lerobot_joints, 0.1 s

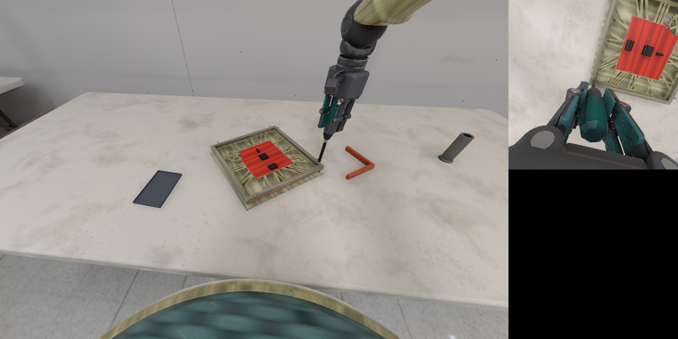R joints 165 6 12 112 -11 -56 72, 638 -162 970, -1 1 -100, 83 55 0, 27. Torso joints 407. Base. Head 6 44. Camera 132 8 1259, 71 8 -70, 11 -99 0
{"j1.pos": 165.0, "j2.pos": 6.4, "j3.pos": 11.8, "j4.pos": 111.6, "j5.pos": -10.8, "j6.pos": -55.5, "j7.pos": 72.4, "grip.pos": 24, "t1.pos": 407.2, "forward.pos": 0.0, "left.pos": 0.0, "turn_left.pos": 0.0, "pan.pos": 6.2, "tilt.pos": 44.4}

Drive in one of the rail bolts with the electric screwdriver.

{"j1.pos": 165.1, "j2.pos": 6.5, "j3.pos": 11.8, "j4.pos": 111.6, "j5.pos": -10.8, "j6.pos": -55.6, "j7.pos": 72.3, "grip.pos": 1, "t1.pos": 407.3, "forward.pos": 0.0, "left.pos": 0.0, "turn_left.pos": 0.0, "pan.pos": 6.2, "tilt.pos": 44.4}
